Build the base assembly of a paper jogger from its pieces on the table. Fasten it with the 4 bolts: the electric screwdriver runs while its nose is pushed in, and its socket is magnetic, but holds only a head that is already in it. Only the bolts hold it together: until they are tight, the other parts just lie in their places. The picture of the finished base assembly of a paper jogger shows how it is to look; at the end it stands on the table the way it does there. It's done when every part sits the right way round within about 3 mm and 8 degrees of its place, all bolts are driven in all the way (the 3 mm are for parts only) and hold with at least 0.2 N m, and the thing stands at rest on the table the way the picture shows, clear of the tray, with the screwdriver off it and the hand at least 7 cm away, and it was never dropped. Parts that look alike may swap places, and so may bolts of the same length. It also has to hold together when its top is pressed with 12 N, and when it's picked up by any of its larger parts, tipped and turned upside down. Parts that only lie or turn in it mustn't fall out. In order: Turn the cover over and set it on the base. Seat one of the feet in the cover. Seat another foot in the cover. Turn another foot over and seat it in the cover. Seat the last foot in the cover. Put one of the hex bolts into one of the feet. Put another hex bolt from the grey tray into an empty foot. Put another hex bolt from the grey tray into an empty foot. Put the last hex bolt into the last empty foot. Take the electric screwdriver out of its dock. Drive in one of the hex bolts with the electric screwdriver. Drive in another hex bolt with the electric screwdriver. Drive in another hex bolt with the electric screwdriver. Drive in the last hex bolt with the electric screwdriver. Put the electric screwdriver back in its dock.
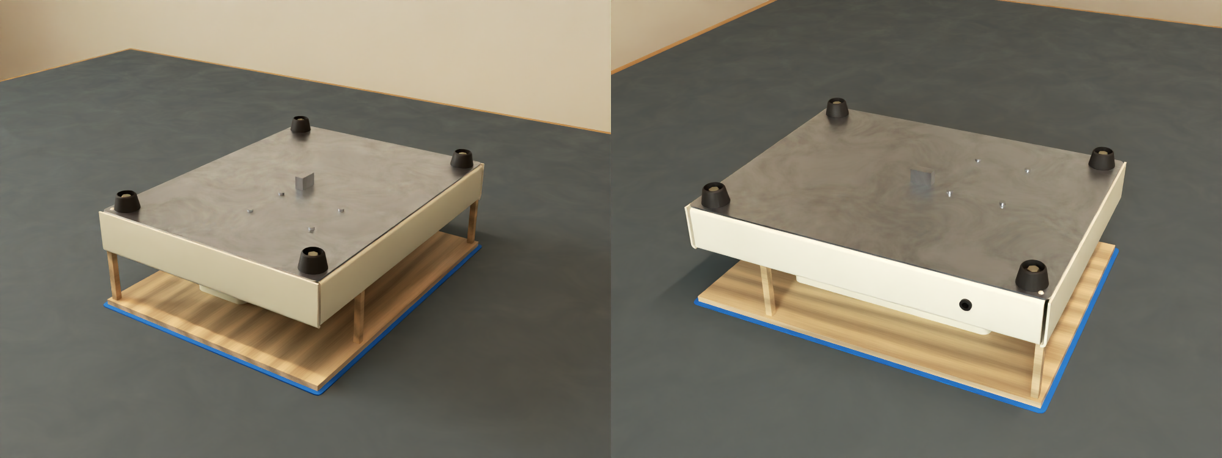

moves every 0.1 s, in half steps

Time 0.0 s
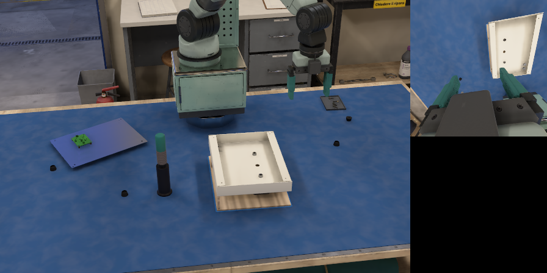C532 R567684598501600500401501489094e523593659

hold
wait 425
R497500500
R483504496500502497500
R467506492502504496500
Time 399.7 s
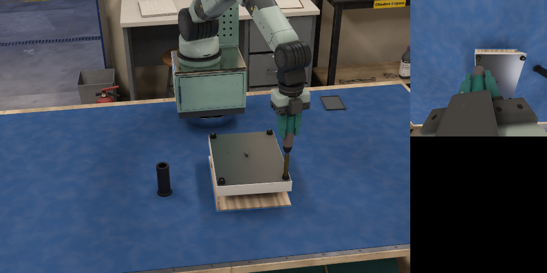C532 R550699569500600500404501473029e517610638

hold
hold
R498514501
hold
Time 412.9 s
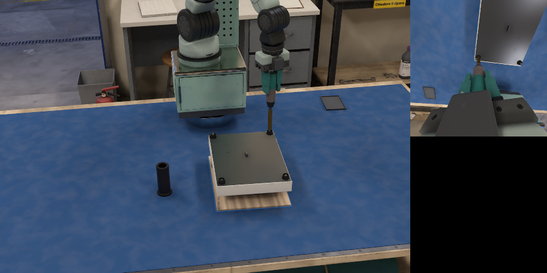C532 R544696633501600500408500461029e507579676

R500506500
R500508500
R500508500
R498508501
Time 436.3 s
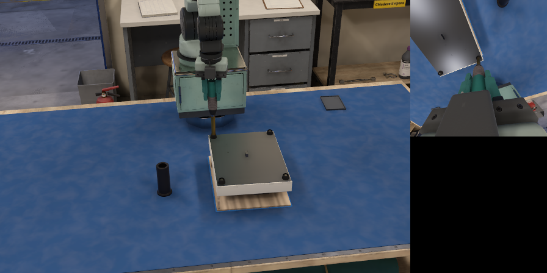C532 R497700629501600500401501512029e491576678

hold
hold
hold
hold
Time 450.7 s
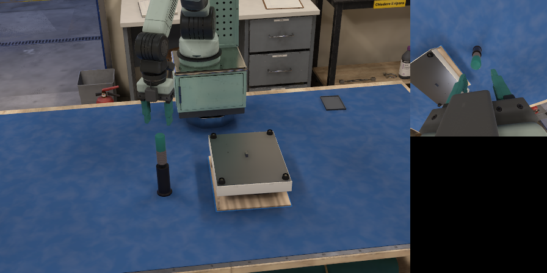C532 R458697591501600499403501524055e478589653

R495476531
R497486518
hold
hold
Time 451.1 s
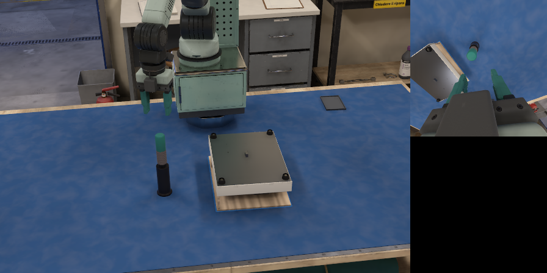C532 R457693595501600499403501524055e479586657

hold
hold
hold
hold
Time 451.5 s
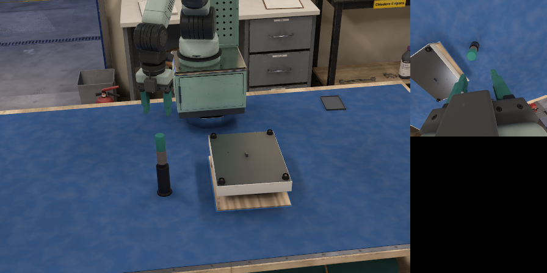C532 R457693595501600499403501524055e479586657

hold
hold
hold
hold
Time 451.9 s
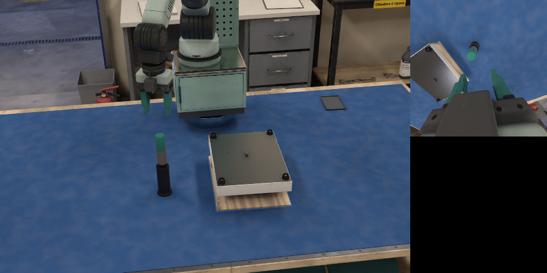C532 R457693595501600499403501524055e479586657

done
